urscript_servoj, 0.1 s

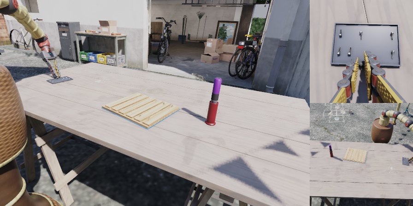R joints -35 72 13 39 -21 77 -37, 671 340 31, -7 -47 -88, -99 15 0, 12. Torso joints 265. Base. Camera -214 -897 437, 82 40 -41, 45 -89 4
servoj([-0.6188, 1.2576, 0.2330, 0.6820, -0.3600, 1.3386, -0.6542])
rq_move(232)
set_torso([0.265])
set_base([0.000, 0.000, 0.0000])

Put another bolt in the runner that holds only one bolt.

servoj([-0.5810, 1.1044, 0.3275, 0.8162, -0.2845, 1.1416, -0.6906])
set_base([0.000, 0.000, 0.0003])
